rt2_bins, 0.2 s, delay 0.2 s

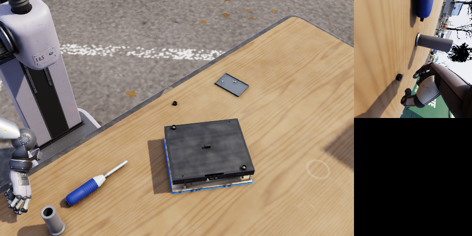R 526 -362 795, -5 -74 -67, 100 -4 -3, 19, tips 14 18 90, 14 61 92, 5 36 62, -9 34 56. Base. Camera 1205 -333 1788, -48 43 -77, 66 75 1

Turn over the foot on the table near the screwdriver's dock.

0 128 128 118 128 128 128 195 128 128 128 128 128 128 128 128 128 128 128 128 128 128 128
